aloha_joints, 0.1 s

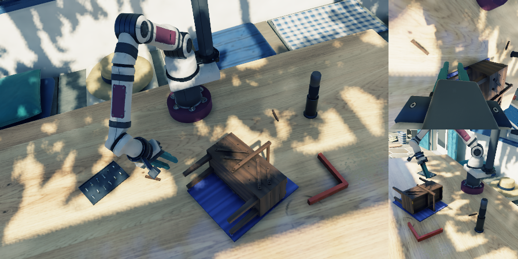R joints 32 41 98 -8 79 107, 305 -125 89, -24 42 -88, -12 88 45, 22. Camera 971 -83 947, -67 5 -74, 24 96 -14
[0.558, 0.723, 1.708, -0.143, 1.377, 1.863, 0.28]

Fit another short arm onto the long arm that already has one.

[0.540, 0.660, 1.826, -0.174, 1.118, 1.746, 0.28]
